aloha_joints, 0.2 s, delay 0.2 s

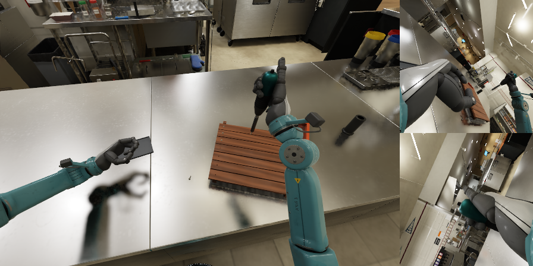R joints 14 0 -4 120 -137 23 -109, 546 -126 371, 47 79 41, 86 -50 -2, 0, tips 66 96 78, 20 29 81, 5 25 66. L joints 43 47 -71 60 11 66 139, 482 212 131, -21 -96 18, -98 21 0, 8, tips 18 -30 106, 18 -64 107, 6 -44 74. Torso joints 298. Base. Head 0 48. Camera 150 0 591, 67 0 -74, 0 -100 0
[0.744, 0.823, -1.234, 1.050, 0.191, 1.149, 2.426, 0.09, 0.018, -0.030, 0.106, 0.018, -0.064, 0.107, 0.006, -0.044, 0.074, 0.236, -0.002, -0.065, 2.100, -2.398, 0.402, -1.898, 0.00, 0.066, 0.096, 0.078, 0.020, 0.029, 0.081, 0.005, 0.025, 0.066, 0.298, 0.000, 0.000, 0.000, -0.001, 0.839]

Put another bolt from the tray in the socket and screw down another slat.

[0.743, 0.822, -1.234, 1.043, 0.191, 1.156, 2.427, 0.09, 0.018, -0.030, 0.106, 0.018, -0.063, 0.107, 0.006, -0.044, 0.074, 0.237, -0.009, -0.064, 2.105, -2.410, 0.416, -1.897, 0.00, 0.065, 0.096, 0.080, 0.021, 0.030, 0.070, 0.005, 0.029, 0.060, 0.298, 0.019, -0.073, 0.172, -0.001, 0.838]
